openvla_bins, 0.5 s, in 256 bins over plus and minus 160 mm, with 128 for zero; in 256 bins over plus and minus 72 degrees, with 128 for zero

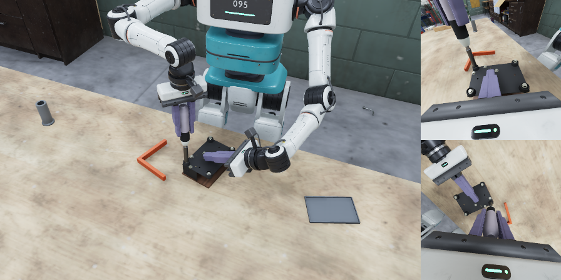R -77 -31 1085, -1 72 69, -93 25 -27, 30. L -7 54 1186, -75 0 66, 54 -57 62, 0. Base. Camera 918, -1 -73 -68

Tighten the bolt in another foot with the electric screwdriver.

128 130 129 128 128 128 1 128 128 128 128 128 128 0 128 128 128
